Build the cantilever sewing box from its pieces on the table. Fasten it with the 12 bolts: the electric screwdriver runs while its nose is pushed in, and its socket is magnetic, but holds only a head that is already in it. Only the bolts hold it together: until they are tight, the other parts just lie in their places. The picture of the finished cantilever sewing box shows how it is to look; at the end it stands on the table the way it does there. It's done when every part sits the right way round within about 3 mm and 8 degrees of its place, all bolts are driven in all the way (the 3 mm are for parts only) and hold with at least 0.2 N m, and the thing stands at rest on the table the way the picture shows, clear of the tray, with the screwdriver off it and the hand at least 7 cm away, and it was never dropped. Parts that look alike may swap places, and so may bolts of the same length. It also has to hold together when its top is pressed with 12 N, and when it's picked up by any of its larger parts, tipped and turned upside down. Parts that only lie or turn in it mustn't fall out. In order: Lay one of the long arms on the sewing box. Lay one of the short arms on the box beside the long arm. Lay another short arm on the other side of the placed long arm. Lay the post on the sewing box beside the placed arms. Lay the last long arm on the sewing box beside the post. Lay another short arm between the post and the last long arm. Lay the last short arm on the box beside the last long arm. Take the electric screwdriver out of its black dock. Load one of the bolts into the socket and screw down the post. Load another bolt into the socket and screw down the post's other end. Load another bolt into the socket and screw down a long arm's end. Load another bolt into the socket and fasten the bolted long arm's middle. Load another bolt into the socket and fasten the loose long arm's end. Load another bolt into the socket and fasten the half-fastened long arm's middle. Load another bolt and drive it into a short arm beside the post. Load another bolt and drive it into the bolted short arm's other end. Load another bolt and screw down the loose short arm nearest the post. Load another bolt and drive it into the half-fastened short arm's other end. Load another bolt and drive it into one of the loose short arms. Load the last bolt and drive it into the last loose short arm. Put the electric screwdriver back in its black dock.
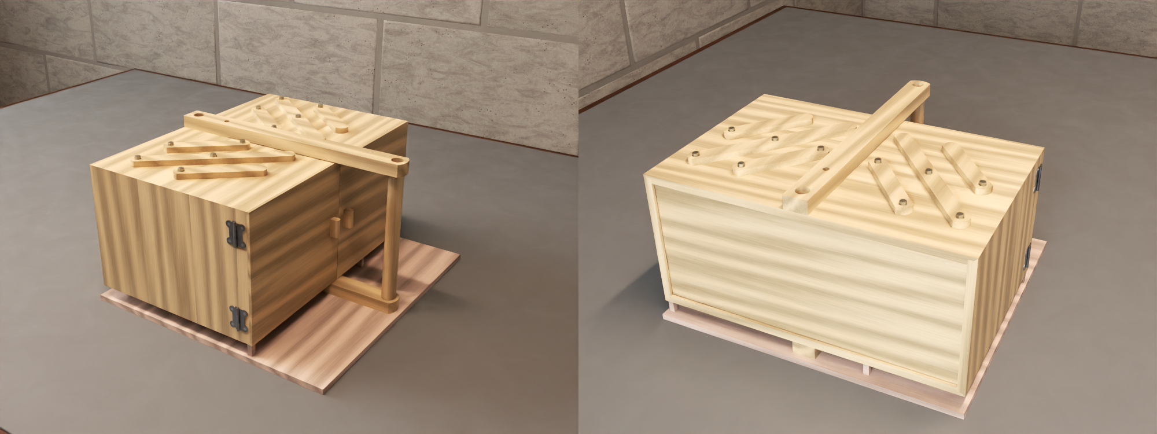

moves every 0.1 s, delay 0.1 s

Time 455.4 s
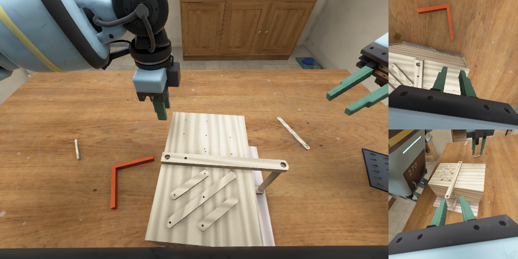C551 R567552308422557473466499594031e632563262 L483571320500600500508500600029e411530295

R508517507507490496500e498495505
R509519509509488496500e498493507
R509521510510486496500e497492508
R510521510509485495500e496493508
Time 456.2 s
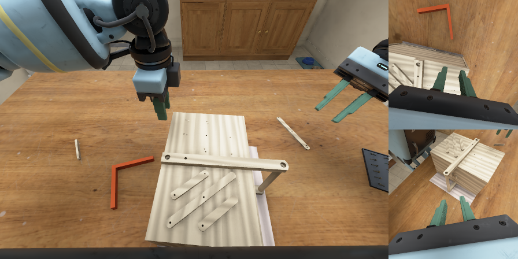C551 R574566314440571463436485575031e629558268 L483571320500600500508500600029e411530295

R511522511510486495500e498492505
R511522511510486495500e499493505
R511521511510485495500e499493504
R511521511510485495500e499493503
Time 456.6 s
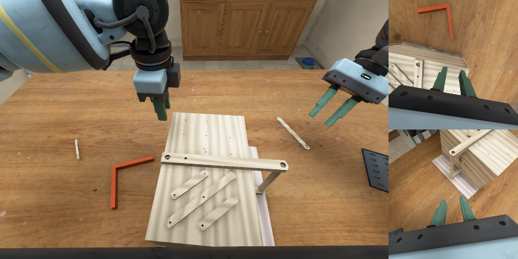C551 R579577320455581463419480555031e628555270 L483571320500600500508500600029e411530295

R510521511510486495500e499493503
R511521511510486495500e500493502
R511522511510485496500e500494501
R511521511510485496500
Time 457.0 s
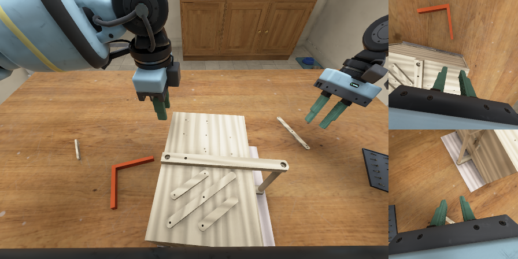C551 R584586324469589467408480532031e628552271 L483571320500600500508500600029e411530295

R511521511510486495500
R510521512510486495500
R510521513510486495500
R510521512509485495500
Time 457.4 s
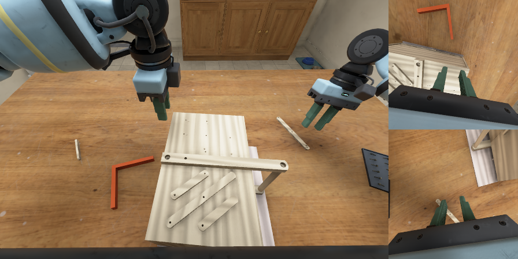C551 R588595330481595475402483509031e627553272 L483571320500600500508500600029e411530295

R510520512510485495500
R510520512510486496500
R510520512510486496500e503502497
R509520512509486495500
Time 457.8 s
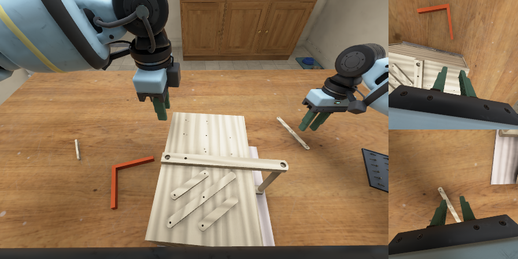C551 R593604335492599486402490485031e627555271 L483571320500600500508500600029e411530295

R508520511509488496500
R506520508507491497500
R505520505504494498500
R502517503502496499500
